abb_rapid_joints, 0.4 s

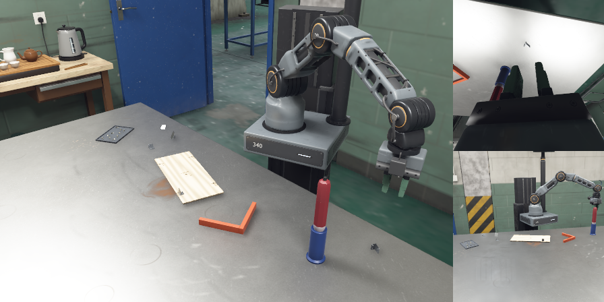R joints -49 44 71 0 65 51, 430 423 949, 0 -1 -100, 4 100 -1, 26. Torso joints 480. Base. Camera 1324 462 1477, -77 -43 -47, -48 88 -2
MoveAbsJ [-48.9,43.6,71.3,-0.2,65.4,51.4], vmax, fine, tool0;
g_MoveTo 26.0;
Set_torso [480.2];
Set_base [0.0,0.0,0.0];

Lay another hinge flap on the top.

MoveAbsJ [-47.5,48.0,72.5,0.0,59.6,50.6], vmax, fine, tool0;
